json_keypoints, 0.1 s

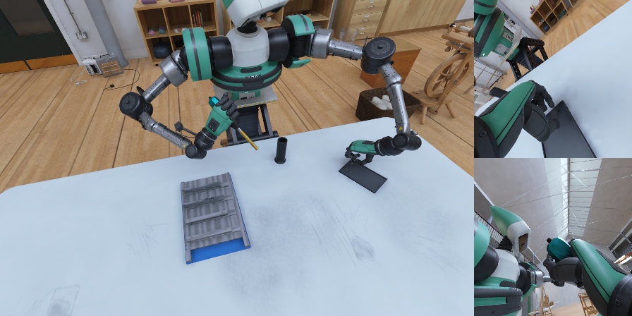R 284 -118 295, -65 74 15, 44 21 87, 0, tips 36 64 103, 20 36 71, 5 35 71, -9 30 69, -20 28 68. L 450 330 21, -4 -13 -99, 94 34 -8, 0, tips 17 -37 107, 19 -57 108, 6 -43 74, -10 -40 66, -21 -39 59. Base. Camera 958 -240 694, -69 13 -71, 23 97 -5
{"right": {"points": [362.4, -206.7, 277.3, 279.5, -119.8, 286.1, 288.2, -115.5, 303.5], "thumb": [36.2, 63.9, 102.9], "index": [19.8, 36.0, 71.2], "middle": [5.5, 34.7, 71.4], "ring": [-8.7, 29.6, 68.6], "little": [-20.4, 27.9, 67.5]}, "left": {"points": [455.0, 345.0, 139.7, 459.4, 332.9, 20.0, 440.6, 326.1, 21.7], "thumb": [17.3, -36.8, 106.5], "index": [18.7, -57.3, 107.9], "middle": [6.1, -43.3, 74.4], "ring": [-10.0, -40.1, 65.7], "little": [-21.1, -39.2, 59.3]}, "base": [0.0, 0.0, 0.000]}

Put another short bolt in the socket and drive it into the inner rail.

{"right": {"points": [362.3, -206.5, 278.6, 279.4, -119.6, 286.6, 288.0, -115.3, 304.1], "thumb": [33.8, 73.9, 96.4], "index": [20.5, 42.0, 52.3], "middle": [4.5, 43.7, 52.4], "ring": [-10.1, 42.0, 46.1], "little": [-22.4, 38.8, 47.5]}, "left": {"points": [454.6, 343.8, 128.4, 459.1, 331.8, 8.6, 440.5, 324.6, 10.3], "thumb": [17.4, -36.7, 106.6], "index": [18.7, -57.3, 108.0], "middle": [6.0, -43.3, 74.6], "ring": [-10.0, -40.1, 65.2], "little": [-21.0, -39.4, 59.2]}}
